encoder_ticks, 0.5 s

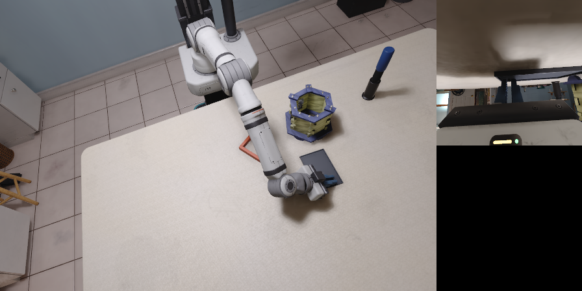R joints -7 71 54 64 70 60, 755 280 18, -6 84 -53, -100 -8 -1, 8. Torso joints 419. Base. Camera 1062 -42 937, -53 -2 -85, 23 96 -17
1964,2860,2665,2779,2840,2729,8,419,0,0,2048

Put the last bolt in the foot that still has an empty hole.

1964,2862,2662,2779,2842,2731,0,419,0,0,2048
